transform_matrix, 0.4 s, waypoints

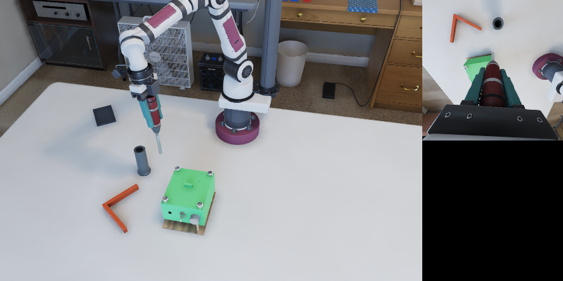R 318 -189 1043, 4 13 -99, -96 26 0, 34. Camera 1150 214 1787, -71 -20 -68, -24 97 -3
matrix: -0.260 -0.965 0.035 0.318 -0.956 0.262 0.131 -0.189 -0.135 0.000 -0.991 1.043; gripper: 0.034

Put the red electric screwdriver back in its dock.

matrix: -0.260 -0.965 0.031 0.286 -0.958 0.262 0.112 -0.274 -0.116 -0.001 -0.993 1.037; gripper: 0.024
